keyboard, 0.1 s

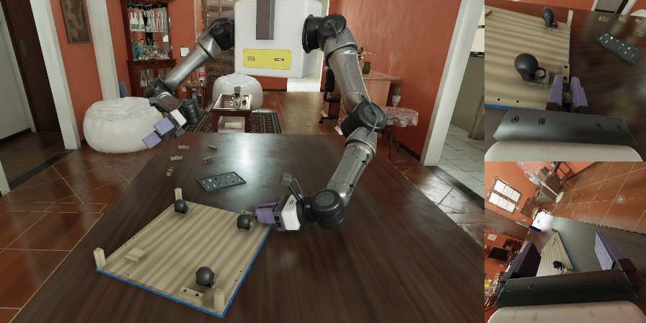R -274 287 885, -52 25 -82, -57 61 55, 94. L 58 434 673, -88 31 36, 38 0 92, 13. Base. Camera 466, 0 39 92, 100 -1 0

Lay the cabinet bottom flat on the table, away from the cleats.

R> d10 f3 w5 i1 q2 j6 L> x13
